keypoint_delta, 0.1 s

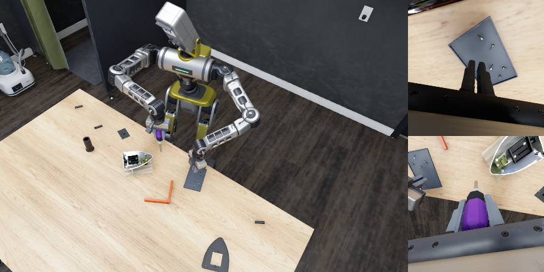R -164 1215 1012, 1 100 1, -98 1 18, 32. L 24 1406 943, -9 100 1, 50 6 -86, 6. Base. Camera 2222, 4 76 64, 100 -5 0

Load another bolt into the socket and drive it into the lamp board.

R500499500490501502511501498 L510503494516501492523503505 B500500500
